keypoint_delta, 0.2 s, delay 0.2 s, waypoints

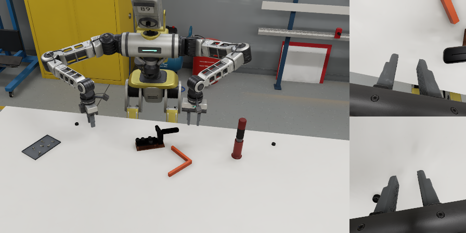R -387 1005 1320, 0 100 0, 51 0 -86, 32. L 108 943 1253, 0 100 0, -99 0 11, 32. Base. Camera 1055, 1 59 81, 100 -2 0

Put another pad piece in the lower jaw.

R424510532496499498504499503 L500500500499500500499500500 B500500500
